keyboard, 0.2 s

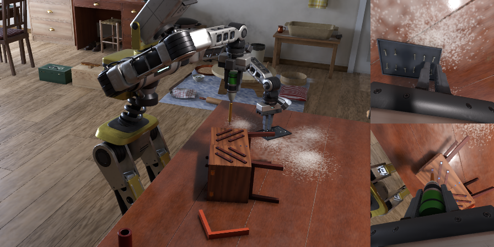R 192 548 1556, 0 100 0, 86 0 -51, 37. L 396 833 1814, 0 100 0, -90 0 -45, 12. Base. Camera 885, 1 41 91, 100 -2 0

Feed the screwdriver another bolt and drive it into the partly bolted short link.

R> x37 L> f4 w1
